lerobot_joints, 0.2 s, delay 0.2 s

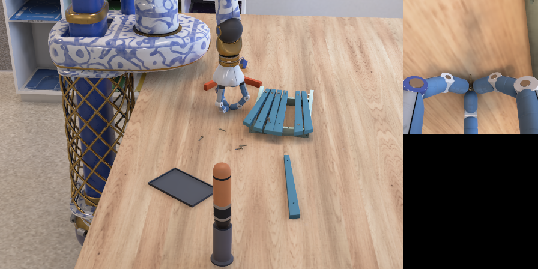R joints 43 40 -5 125 13 15 -2, 304 -269 2, 0 0 -100, 54 -84 0, 8, tips 0 -12 132, 11 6 132, -10 6 133. Torso joints 522. Base. Camera 364 -2064 903, -7 87 -48, 100 8 0
{"j1.pos": 43.4, "j2.pos": 40.1, "j3.pos": -5.1, "j4.pos": 125.1, "j5.pos": 12.9, "j6.pos": 15.2, "j7.pos": -2.4, "grip.pos": 6, "thumb_x.pos": 0.0, "thumb_y.pos": -12.0, "thumb_z.pos": 132.1, "index_x.pos": 10.9, "index_y.pos": 6.4, "index_z.pos": 132.3, "middle_x.pos": -10.4, "middle_y.pos": 6.0, "middle_z.pos": 132.7, "t1.pos": 521.6, "forward.pos": 0.0, "left.pos": 0.0, "turn_left.pos": 0.0}

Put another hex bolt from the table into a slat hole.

{"j1.pos": 43.3, "j2.pos": 40.5, "j3.pos": -5.0, "j4.pos": 125.1, "j5.pos": 13.0, "j6.pos": 14.8, "j7.pos": -2.4, "grip.pos": 6, "thumb_x.pos": 0.0, "thumb_y.pos": -11.5, "thumb_z.pos": 132.0, "index_x.pos": 11.4, "index_y.pos": 6.1, "index_z.pos": 132.2, "middle_x.pos": -10.6, "middle_y.pos": 6.0, "middle_z.pos": 132.7, "t1.pos": 521.6, "forward.pos": 0.0, "left.pos": 0.0, "turn_left.pos": 0.0}
